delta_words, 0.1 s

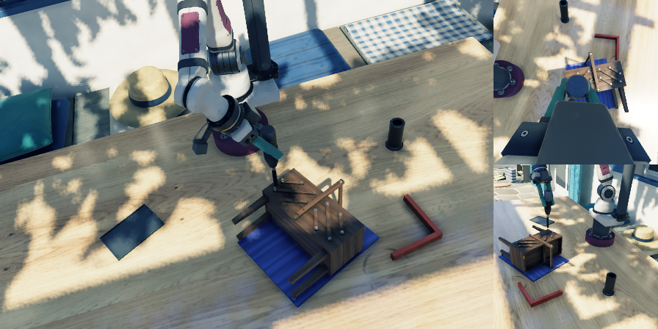R -43 684 651, 49 85 20, 38 0 -93, 32. Camera 947, -11 74 66, 99 14 0

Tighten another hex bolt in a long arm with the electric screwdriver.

R left 3 down 6 near 1 cw 1 close 32
